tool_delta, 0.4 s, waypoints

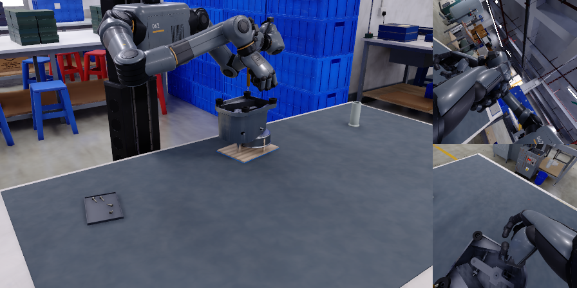R 154 350 1330, 1 89 45, 72 30 -63, 1, tips 17 34 107, 25 59 109, 6 44 75, -13 40 67. L 61 183 1482, -96 -23 -13, -15 4 99, 0, tips 70 -94 79, 24 -33 68, 6 -31 61, -12 -30 56. Base. Camera 613, 0 39 92, 100 0 0

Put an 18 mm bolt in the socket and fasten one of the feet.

R500500501t500500500i501500500m500500500r500500499 L490498501500499500500t497499500i500498495m500497498r500498498 B500500500
